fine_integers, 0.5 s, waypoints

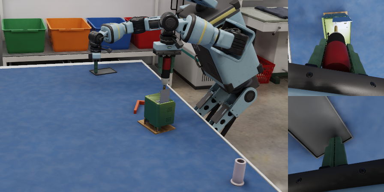R 657 -294 22, 0 0 -100, 12 99 0, 0. L 516 507 280, 0 0 -100, 100 -1 0, 37. Base. Camera 1120 2019 807, -30 -88 -37, -95 30 5
65736,-29374,2204,-1943,-31339,62,0,51640,50707,28015,-22287,-22114,-75,3741,0,0,0

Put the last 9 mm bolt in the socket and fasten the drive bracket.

64917,-28949,2962,-1937,-31387,166,1038,51719,50768,27417,-22307,-22135,-5,37,1,0,0
